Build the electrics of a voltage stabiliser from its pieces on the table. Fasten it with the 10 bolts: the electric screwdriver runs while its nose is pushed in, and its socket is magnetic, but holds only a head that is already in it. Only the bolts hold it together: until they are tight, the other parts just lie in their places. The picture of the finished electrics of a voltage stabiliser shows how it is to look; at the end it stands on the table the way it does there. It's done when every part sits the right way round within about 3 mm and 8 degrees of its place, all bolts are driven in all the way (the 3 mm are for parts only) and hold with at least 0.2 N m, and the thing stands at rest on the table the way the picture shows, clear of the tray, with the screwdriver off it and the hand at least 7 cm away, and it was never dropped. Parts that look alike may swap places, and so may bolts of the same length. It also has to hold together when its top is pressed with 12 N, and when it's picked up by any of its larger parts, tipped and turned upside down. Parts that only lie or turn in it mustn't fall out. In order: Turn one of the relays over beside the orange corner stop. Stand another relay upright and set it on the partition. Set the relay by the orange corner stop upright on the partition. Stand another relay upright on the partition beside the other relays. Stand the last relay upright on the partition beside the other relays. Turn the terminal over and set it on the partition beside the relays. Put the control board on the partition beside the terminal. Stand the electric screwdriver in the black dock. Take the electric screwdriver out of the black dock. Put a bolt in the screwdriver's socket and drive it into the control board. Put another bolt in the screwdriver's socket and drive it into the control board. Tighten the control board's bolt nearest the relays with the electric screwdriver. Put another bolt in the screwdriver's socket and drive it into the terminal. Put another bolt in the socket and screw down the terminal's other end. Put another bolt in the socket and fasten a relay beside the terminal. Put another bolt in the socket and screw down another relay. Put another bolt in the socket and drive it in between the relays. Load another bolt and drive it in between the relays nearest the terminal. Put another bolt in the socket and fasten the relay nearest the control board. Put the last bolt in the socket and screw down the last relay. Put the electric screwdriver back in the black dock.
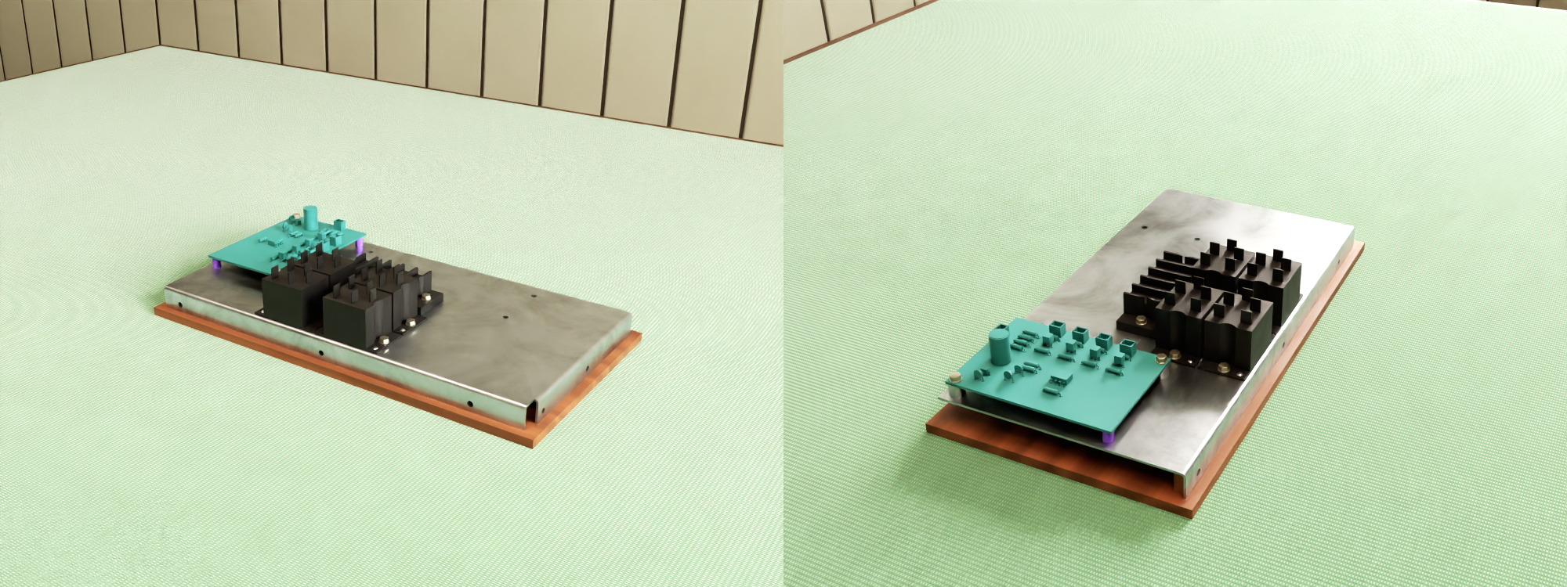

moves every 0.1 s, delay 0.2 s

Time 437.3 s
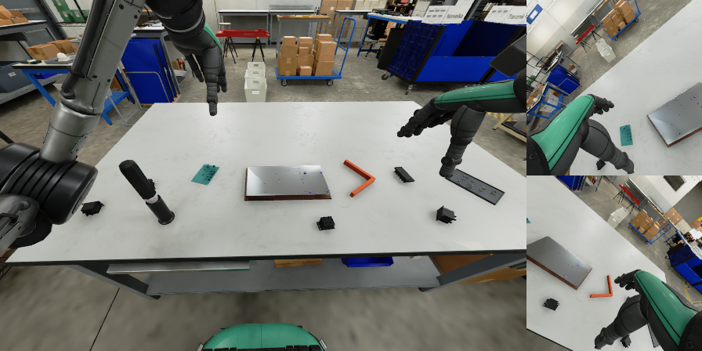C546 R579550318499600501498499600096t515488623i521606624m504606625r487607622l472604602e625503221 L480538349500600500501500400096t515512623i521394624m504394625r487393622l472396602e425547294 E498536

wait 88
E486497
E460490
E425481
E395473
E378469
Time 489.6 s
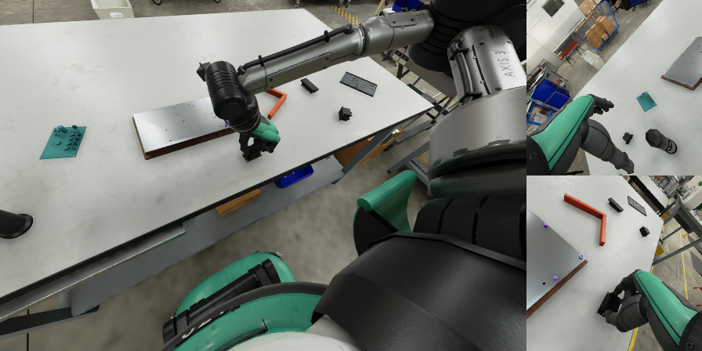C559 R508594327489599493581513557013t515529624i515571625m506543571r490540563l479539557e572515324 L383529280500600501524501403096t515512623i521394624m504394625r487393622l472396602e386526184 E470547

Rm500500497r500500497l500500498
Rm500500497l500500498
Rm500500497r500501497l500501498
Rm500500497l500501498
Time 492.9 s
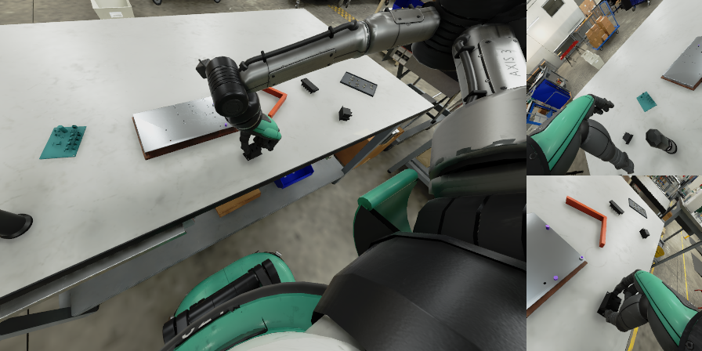C560 R509591327489599493579513560013t515530624i516571625m506545563r490543556l478542551e573513324 L383529279500600501524501403096t515512623i521394624m504394625r487393622l472396602e386526184 E470547

R495486504500481500500
R493488507500481500500
R492490508500481500500
R490492509500481500500
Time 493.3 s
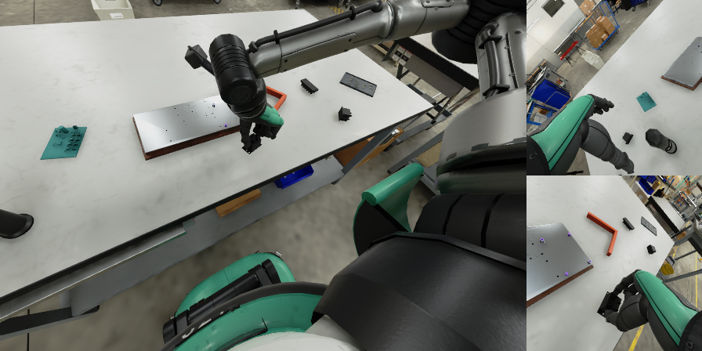C559 R507585328491599490562513577013t515530624i516571625m506545563r490543556l478542551e577510322 L383529280500600501524501403096t515512623i521394624m504394625r487393622l472396602e386527184 E470547

R490493509500481500500
R490495509500481500500
R490496509501481500500
R490496509501481500500
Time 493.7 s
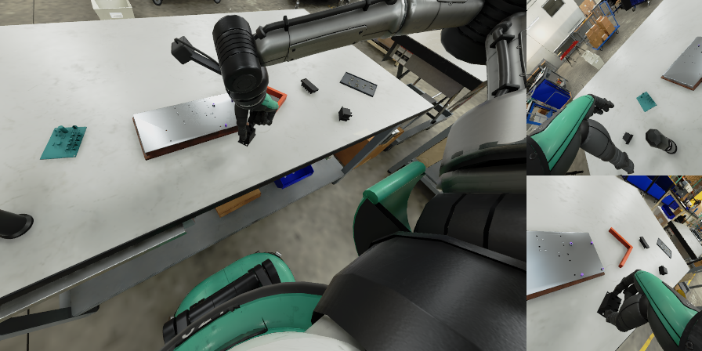C559 R503581331495599488539513591013t515530624i516571625m506545563r490543556l478542551e579509321 L383529280500600501524501403096t515512623i521394624m504394625r487393622l472396602e386527184 E470547

R490496508500481500500
R490497508500481501500
R491497509500481501500e506500497
R491497510500481500500
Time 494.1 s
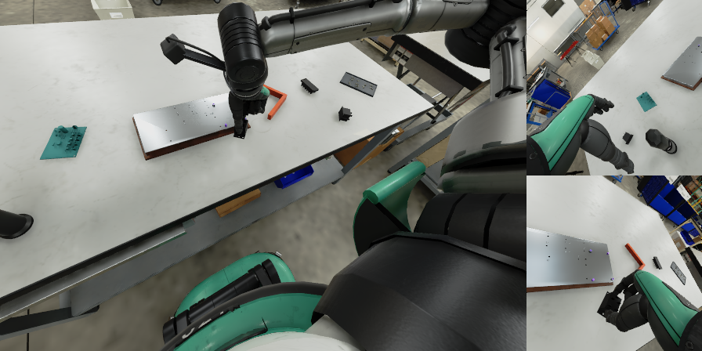C559 R499580335499599487512513598013t515530624i516571625m506545563r490543556l478542551e581510320 L383529280500600501524501403096t515512623i521394624m504394625r487393622l472396602e386527184 E470547

R490497509501481500500
R490497508501481501500
R491498508500480501500
R491498508500481500500
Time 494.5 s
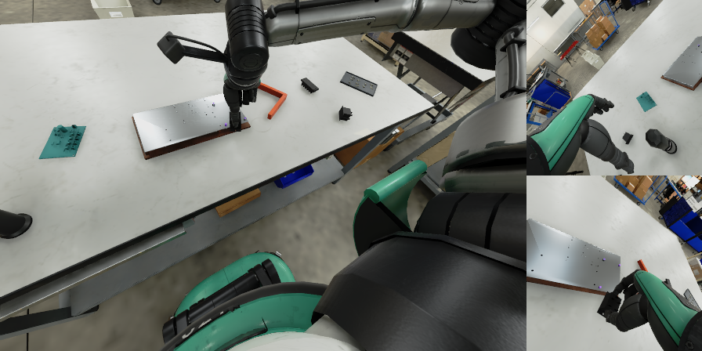C559 R496578338502599487488513598013t515530624i516571625m506545563r490543556l478542551e583510319 L383529280500600501524501403096t515512623i521394624m504394625r487393622l472396602e386527184 E470547

R490498508500481500500e501500500
R490498508500481500500
R491496508500481501500
R491497507500481501500
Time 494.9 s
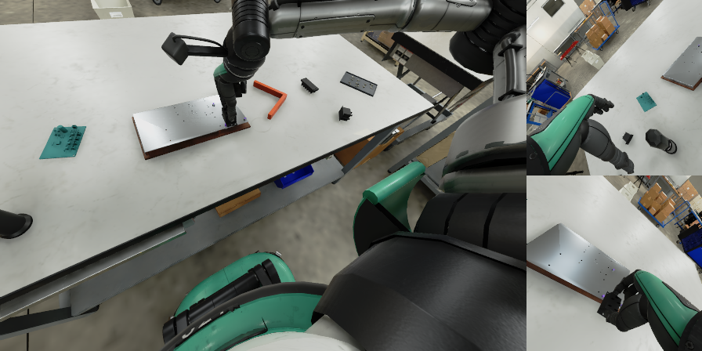C559 R492578342506599488461513591013t515530624i516571625m506545563r490543556l478542551e584511319 L383529280500600501524501403096t515512623i521394624m504394625r487393622l472396602e386526184 E470547

R490497508501481501500
R490498507501481500500 L500499500
R491497507500481500500
R491497507500481500500e495499502
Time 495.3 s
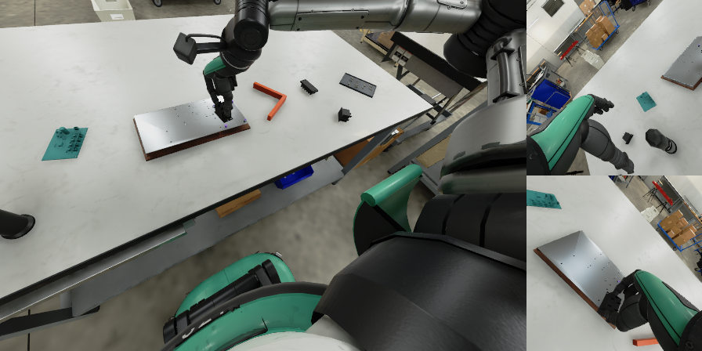C559 R487578346509599491434513574013t515530624i516571625m506545563r490543556l478542551e583513320 L383530280500600501524501403096t515512623i521394624m504394625r487393622l472396602e386527184 E470547

R491497508500481501500 Le499502502
R491497508500481501500e493502503
R491499509500481500500 Le499503502
R489495509501480501500e489500504
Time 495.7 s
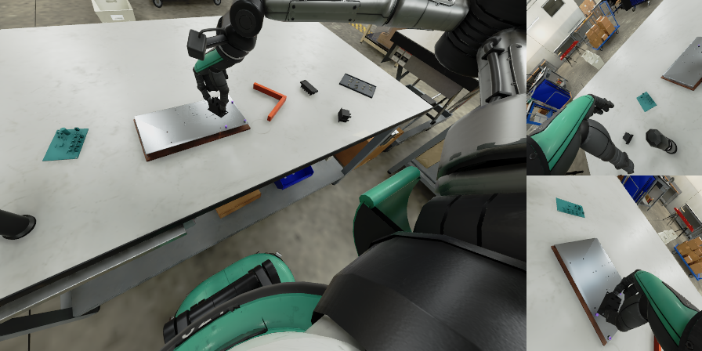C559 R484577349511599493418513556013t515530624i516571625m506545563r490543556l478542551e581514321 L383530280500600501524501403096t515512623i521394624m504394625r487393622l472396602e386527184 E470547

R491501507500480500500
R490494509501481501500
R491498508500481500500
R490497509500481500500
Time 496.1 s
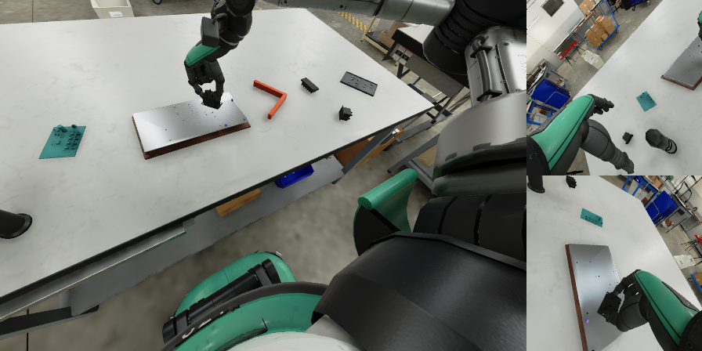C559 R480575353512599497405512527013t515530624i516571625m506545563r490543556l478542551e577514323 L383529280500600501524501403096t515512623i521394624m504394625r487393622l472396602e386526184 E470547

R489498509500481500500
R488499509500481500500
R489501509500480501500
R490503509500480501500e477506504
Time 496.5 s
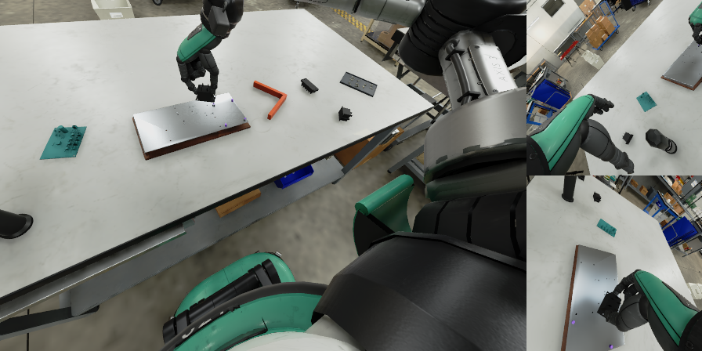C559 R476574356513599501401513500013t515530624i516571625m506545563r490543556l478542551e570517325 L383529280500600501524501403096t515512623i521394624m504394625r487393622l472396602e386526184 E470547

R491506509501481500500
R492510508501481500500
R495516506500481500500
R498519503500485500500
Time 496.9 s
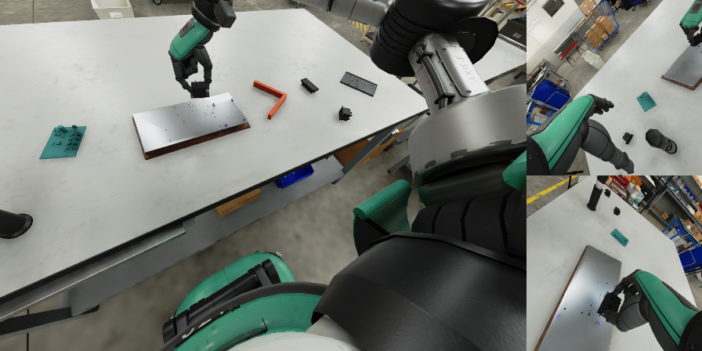C559 R471575361511599504405512472013t515530624i516571625m506545563r490543556l478542551e560520327 L383529280500600501524501403096t515512623i521394624m504394625r487393622l472396602e386526184 E470547

R500520501501490500500
R501518500501495500500
R502516499
R502510499
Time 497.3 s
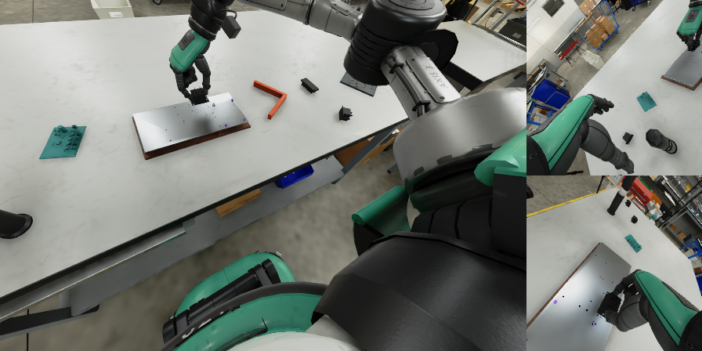C559 R470583362510599506413512452013t515530624i516571625m506545563r490543556l478542551e553525328 L383529280500600501524501403096t515512623i521394624m504394625r487393622l472396602e386526184 E470547

R501504500
hold
hold
hold
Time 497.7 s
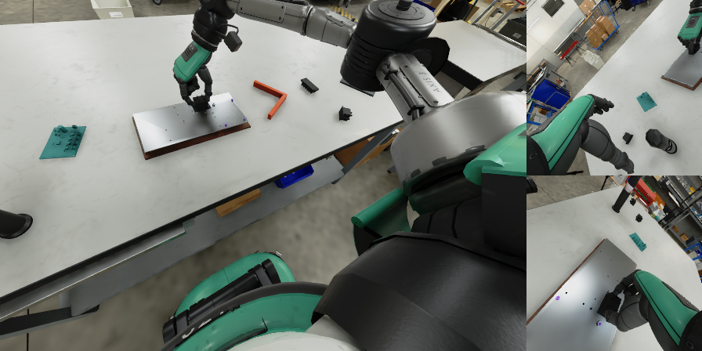C559 R471587362510599507414512451013t515530624i516571625m506545563r490543556l478542551e553528328 L383529280500600501524501403096t515512623i521394624m504394625r487393622l472396602e386526184 E470547

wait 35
R500501500499499501500
hold
R500502500
R500501500500500501500
